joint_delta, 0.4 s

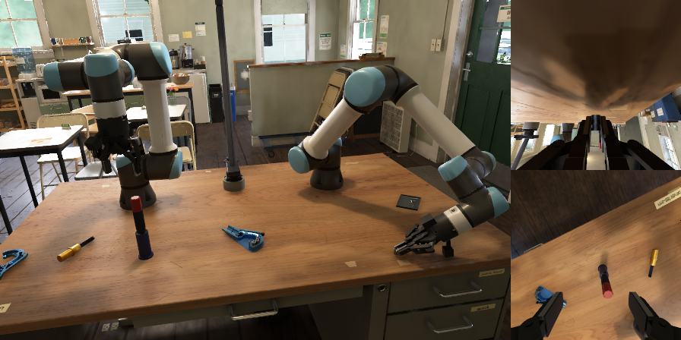R joints -5 -1 94 93 90 20, 553 -330 331, 1 0 -100, -42 -91 -1, 85. L joints -32 41 87 82 56 29, 640 466 32, -21 -78 -58, 97 -26 0, 13. Camera 1472 -83 659, -92 12 -37, 14 99 -4

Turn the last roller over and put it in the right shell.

L548413574606524577487
